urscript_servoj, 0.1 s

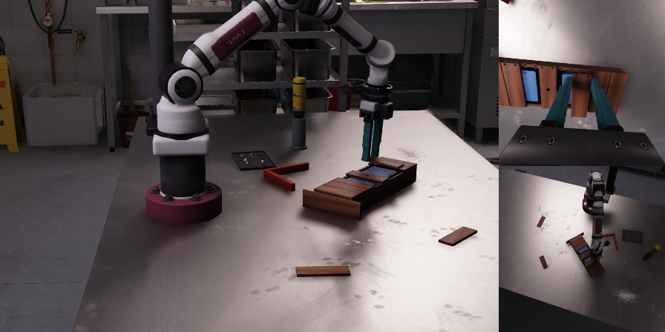R joints -16 48 80 -13 63 39, 451 145 77, -5 4 -100, 67 75 -1, 32. Camera 50 -1636 621, 6 95 -30, 100 -6 -1
servoj([-0.2847, 0.8349, 1.4021, -0.2320, 1.0977, 0.6778])
rq_move(151)

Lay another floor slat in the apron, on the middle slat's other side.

servoj([-0.2852, 0.8533, 1.3987, -0.2183, 1.0797, 0.6847])
rq_move(161)
